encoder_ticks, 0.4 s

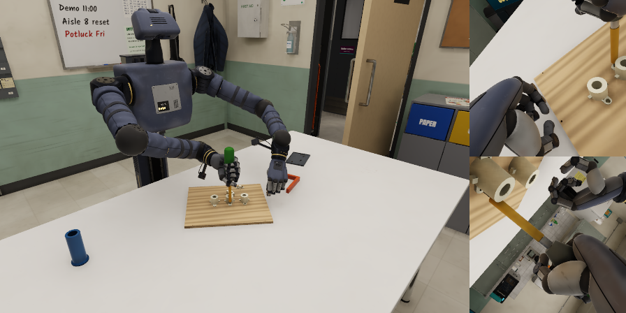R joints 76 14 -117 108 -12 -96 21, 554 -33 145, 82 -57 -8, 55 82 -14, 0, tips 36 63 103, 19 35 72, 5 33 72, -9 28 69, -21 28 68. L joints 57 40 -70 82 83 -49 -13, 581 133 40, -12 -11 -99, -67 74 0, 3, tips 18 -34 106, 18 -60 108, 6 -44 75, -10 -41 66, -21 -39 59. Torso joints 667. Camera 1186 -616 624, -66 63 -41, 69 73 0
2911,2205,720,3280,1908,955,2283,0,36,63,103,19,35,72,5,33,72,-9,28,69,-21,28,68,2699,2505,1247,2986,2993,1488,1904,3,18,-34,106,18,-60,108,6,-44,75,-10,-41,66,-21,-39,59,667

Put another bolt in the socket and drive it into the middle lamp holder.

2908,2206,720,3281,1907,955,2285,0,34,66,102,21,46,55,5,43,56,-10,42,50,-22,41,46,2699,2505,1247,2988,2992,1488,1905,3,18,-34,106,18,-60,108,6,-44,75,-10,-41,66,-21,-39,59,667
